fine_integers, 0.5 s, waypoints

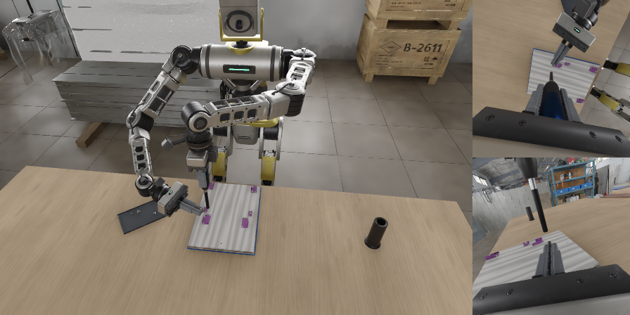R 521 -75 837, 27 95 -15, 96 -27 2, 2. L 526 -40 989, 0 0 -100, -100 -4 0, 31. Base. Camera 1140 176 1590, -76 -15 -63, -17 99 -3
52134,-7541,83678,-15279,-11800,-13288,227,52594,-4000,98864,-22630,21788,32,3066,0,0,0

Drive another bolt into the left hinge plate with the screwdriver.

52508,-5131,83247,-15127,-11436,-13396,481,52558,-4006,98925,-22666,21808,2,31,-13,-1,3
